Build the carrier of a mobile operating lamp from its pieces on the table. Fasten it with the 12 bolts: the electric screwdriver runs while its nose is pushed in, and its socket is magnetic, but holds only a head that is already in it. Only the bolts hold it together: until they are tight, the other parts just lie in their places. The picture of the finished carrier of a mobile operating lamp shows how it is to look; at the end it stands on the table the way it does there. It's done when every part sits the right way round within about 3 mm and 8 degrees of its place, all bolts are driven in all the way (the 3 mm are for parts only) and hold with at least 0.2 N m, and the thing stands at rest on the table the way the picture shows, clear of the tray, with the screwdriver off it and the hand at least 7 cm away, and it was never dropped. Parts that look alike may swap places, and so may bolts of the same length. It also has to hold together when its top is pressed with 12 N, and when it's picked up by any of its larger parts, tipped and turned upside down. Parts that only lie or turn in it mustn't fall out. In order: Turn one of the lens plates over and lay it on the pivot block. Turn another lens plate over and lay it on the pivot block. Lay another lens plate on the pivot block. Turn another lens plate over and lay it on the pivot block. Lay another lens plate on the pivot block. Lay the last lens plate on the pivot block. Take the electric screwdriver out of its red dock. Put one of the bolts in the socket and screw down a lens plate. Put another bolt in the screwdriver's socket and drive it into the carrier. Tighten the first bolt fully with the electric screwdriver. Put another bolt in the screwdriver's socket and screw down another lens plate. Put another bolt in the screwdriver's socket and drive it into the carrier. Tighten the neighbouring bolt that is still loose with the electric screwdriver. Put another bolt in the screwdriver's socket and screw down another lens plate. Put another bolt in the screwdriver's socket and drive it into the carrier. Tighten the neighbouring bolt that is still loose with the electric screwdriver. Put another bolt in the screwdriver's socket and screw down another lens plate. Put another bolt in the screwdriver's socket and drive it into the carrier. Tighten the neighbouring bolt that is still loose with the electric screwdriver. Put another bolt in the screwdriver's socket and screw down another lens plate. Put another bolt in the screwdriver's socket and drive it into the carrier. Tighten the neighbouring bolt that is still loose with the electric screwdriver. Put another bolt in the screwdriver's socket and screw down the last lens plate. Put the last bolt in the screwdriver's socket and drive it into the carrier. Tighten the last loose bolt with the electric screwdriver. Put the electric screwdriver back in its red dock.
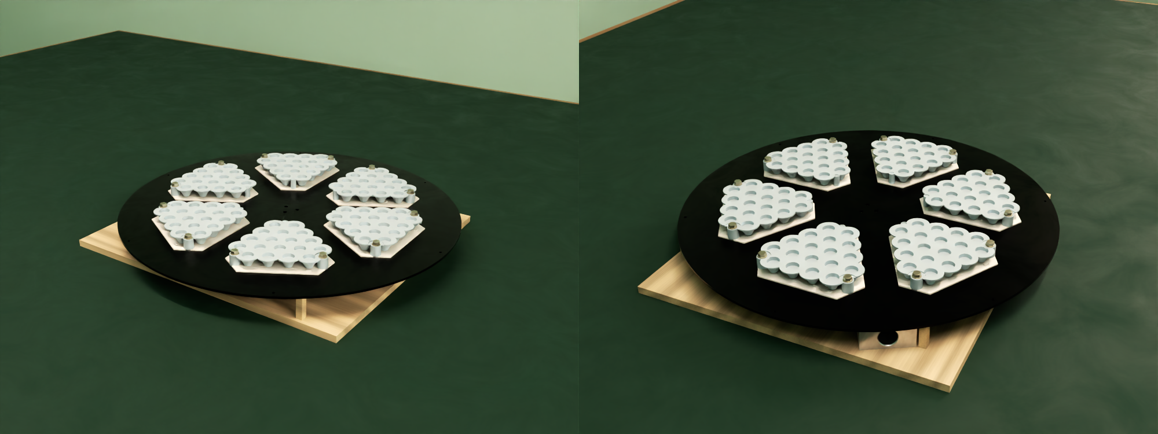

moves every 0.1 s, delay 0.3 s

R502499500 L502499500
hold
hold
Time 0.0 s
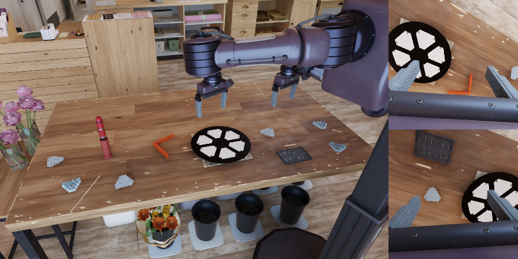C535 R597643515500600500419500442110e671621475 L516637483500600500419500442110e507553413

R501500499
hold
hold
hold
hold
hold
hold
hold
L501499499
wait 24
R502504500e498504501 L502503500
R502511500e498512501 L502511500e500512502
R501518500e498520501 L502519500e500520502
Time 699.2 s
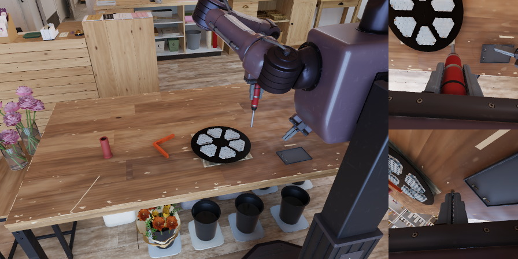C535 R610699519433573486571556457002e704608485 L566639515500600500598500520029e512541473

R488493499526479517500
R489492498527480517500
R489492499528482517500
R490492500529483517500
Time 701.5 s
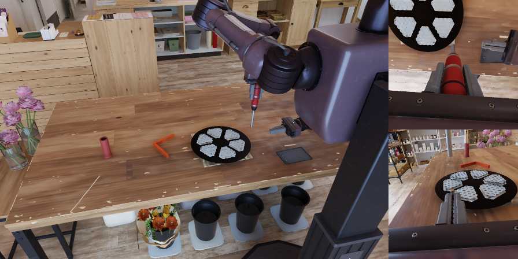C535 R591688520403513480480500598002e690614489 L566639515500600500598500520029e512541473

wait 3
L502498499e504497502
L510499501
L519499503
L531498505
L541497507
L543497507
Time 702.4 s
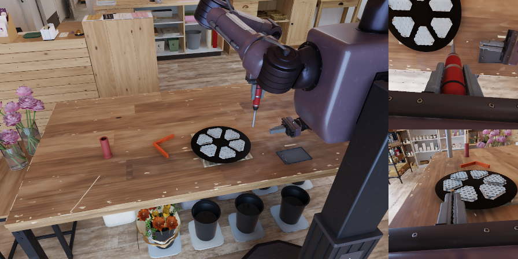C535 R591688520403513480480500598002e690614489 L568639516500600500598500520029e514540474

L539499506
L526503503
L513506501
L503504499
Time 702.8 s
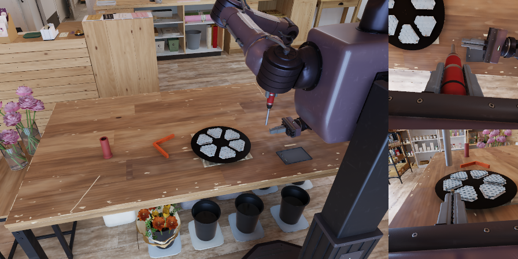C535 R591688520403513480480500598002e690614489 L587639519500600499598500520029e527542481

L499500499
hold
hold
hold
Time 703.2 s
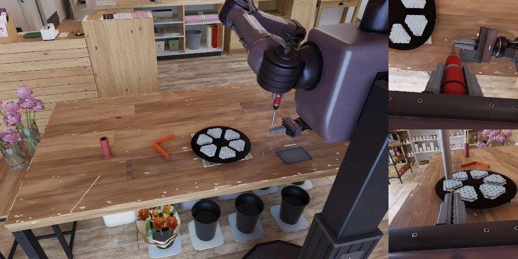C535 R591688520403513480480500598002e690614489 L592641520500600500598500520029e534544484

hold
hold
hold
hold
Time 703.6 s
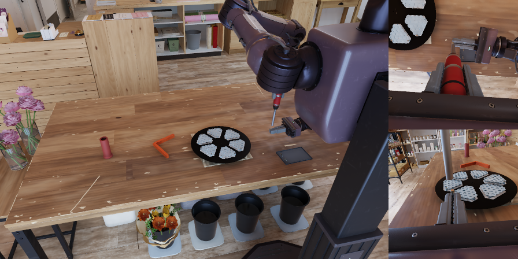C535 R591688520403513480480500598002e690614489 L592641521500600500598500520029e534544484

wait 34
L499503499e503500501
L498510499
L498512499
L499509499
R499498499 L500505498
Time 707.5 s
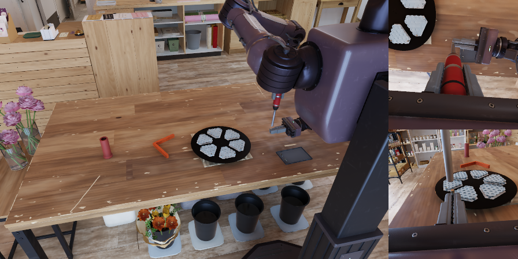C535 R591688520403513480480500598002e690614489 L592642521500600500598500520029e534544485

L500503498
L499502498
L498502498
L498505498
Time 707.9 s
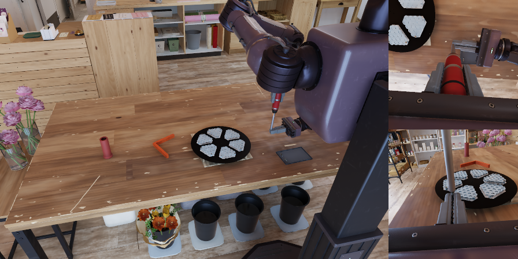C535 R591688520403513480480500598002e690614489 L592646521500600500598500520029e534546485

L499509498
L499509498
hold
L499502498
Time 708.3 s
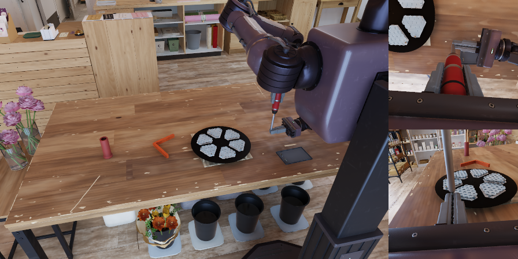C535 R592688520403514480480500598001e690614489 L592647521500600500598500520029e534546485

L499499498
L498498497
hold
L499501498
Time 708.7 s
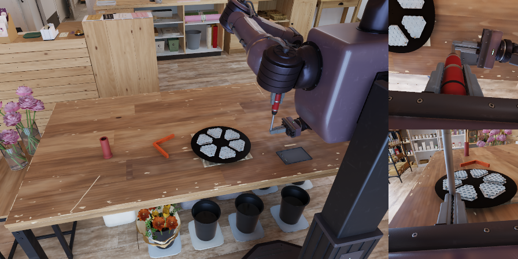C535 R591688520403514480480500598002e690614489 L592648521500600500598500520029e535547486

hold
hold
hold
hold
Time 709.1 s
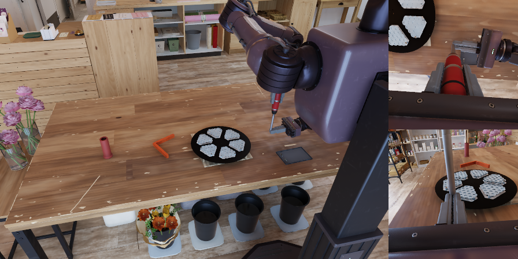C535 R591688520403513480480500598001e690614489 L592647521500600500598500520029e534547486

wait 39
R499498498500500500514
R499498498500500500508
R500498499
R500498499500500501500
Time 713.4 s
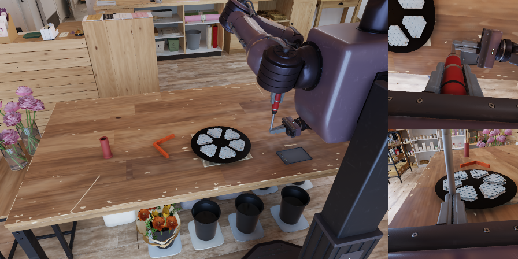C535 R591688520403513480480500598001e690614489 L592648521500600500598500520029e534547486

R504502499499500500500 L495498498
R513504500497500498500 L486494496
R519507501492502494500 L474494497
R514507499484504487500 L464502501
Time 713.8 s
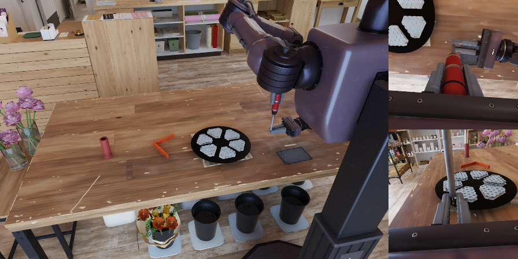C535 R591687520403512480480500598010e690614489 L592648521500600500598500520029e534547486

R506506496477506482500 L461511507
R503507495474508479500 L459517511e483506494
R502507495473510479500 L461519513
R503507495474512479500 L464521512
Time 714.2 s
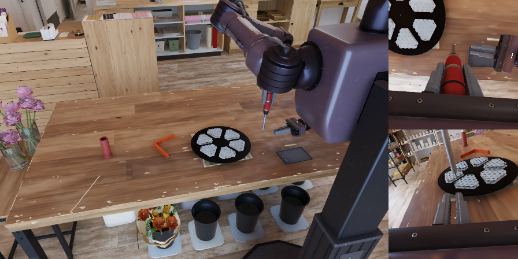C535 R597690521404520480483515597008e694611489 L582648521500600500598500520029e527546483

R504507494475514479500 L472522509
R504506495476515480500 L486519505
R503506495477516480500 L496513502
R503505496478518480500 L500505500
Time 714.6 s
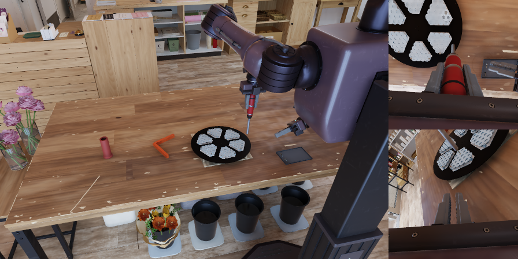C535 R599694519412545482514558580008e699607490 L563659527500600499598500520029e520550480

R503505495479520480500 L500500499
R503505494480522480500
R503505494481523481500
R504506495482524481500e492501506
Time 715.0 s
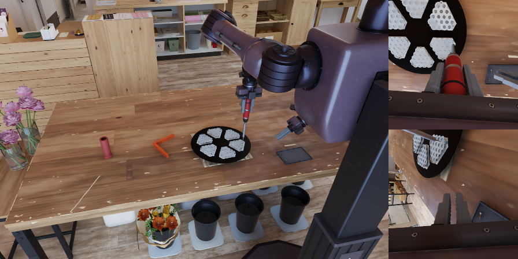C535 R600697518425564485552571547008e701605490 L561664529500600500598500520029e520554481

R504506496484525481500
R504505497486526482500
R504505495487528482500
R505505495488529482500
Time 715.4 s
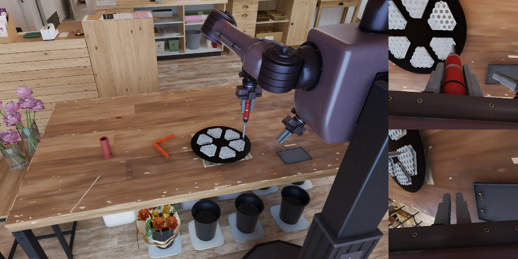C535 R602699516440579488578561509008e700606491 L561664529500600500598500520029e520554481

R504504495490529483500
R505505496492530483500
R505505496494531483500
R505504495496531484500
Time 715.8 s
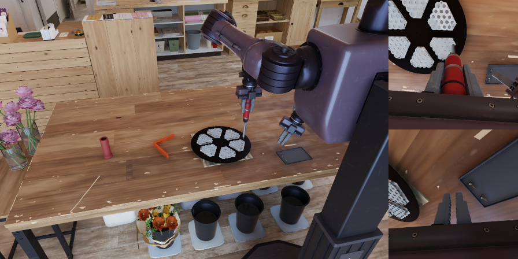C535 R604702514462592492585531457008e695608492 L561664529500600500598500520029e520554481

R505503495497530484500
R505502496498529485500
R503503496500525488500
R502506497501517492500
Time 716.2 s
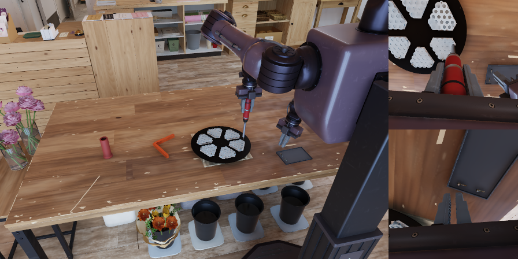C535 R607704513484599497559508420008e687612492 L561664529500600500598500520029e520554481

R501506498501510495500
R501503498
hold
hold
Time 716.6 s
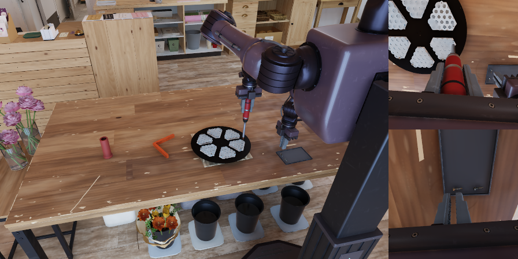C535 R608706512499600500531500405008e678616492 L561664529500600500598500520029e520554481

hold
hold
hold
hold
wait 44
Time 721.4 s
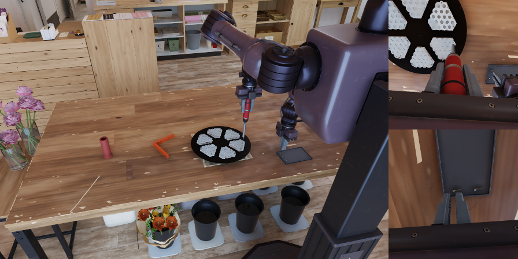C535 R608707512500600500530500404008e677616492 L561664529500600500598500520029e520554481

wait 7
R501502498500500500516 L500500499
R502508497 L500502500
R502512496 L500504501
R502513496 L499504500
R502512496 L499503499
R502509497 L499501499
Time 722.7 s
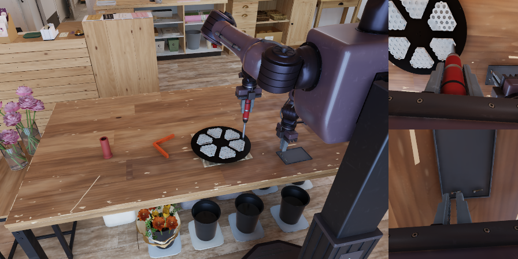C535 R608710511500600500530500404016e677617491 L561665529500600500598500520029e520555481

R501506498 L500501499
R500504499 L500501498
R500503499 L500502498
R500503499
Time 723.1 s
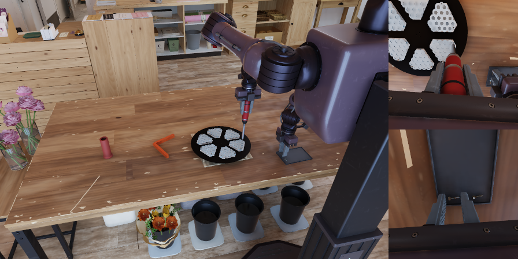C535 R609715510500600500530500404024e676618490 L561667530500600500598500520029e520556481

R500502499
R500502499
hold
hold
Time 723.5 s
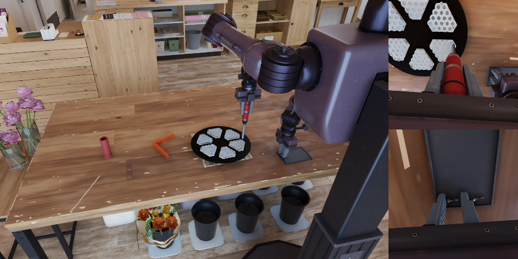C535 R609716510500600500529500404024e676618490 L561667529500600500598500520029e520556481

R500500499500500500476
hold
hold
hold
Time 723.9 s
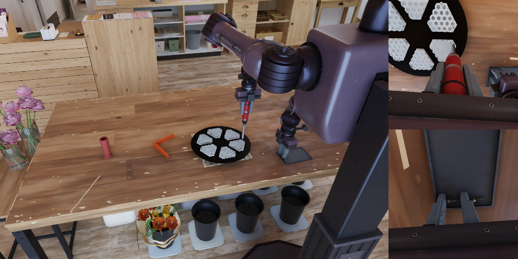C535 R609717510500600500530500404024e676619489 L561667529500600500598500520029e520556481

hold
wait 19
L500499499
L500497499
hold
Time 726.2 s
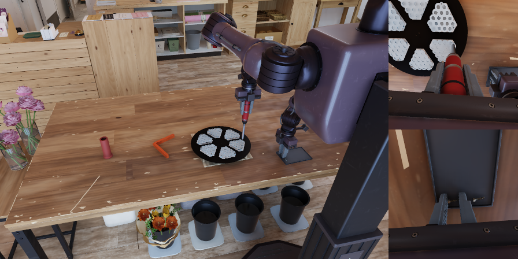C535 R609717510500600500530500404018e676619489 L561667529500600500598500520029e520556481

L501497499
hold
L501499499
L501500498
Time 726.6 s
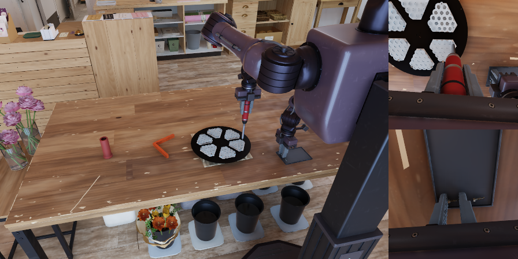C535 R609717510500600500530500404018e676619489 L560667530500600500598500520029e520556481

L500501498
L500501499
hold
hold
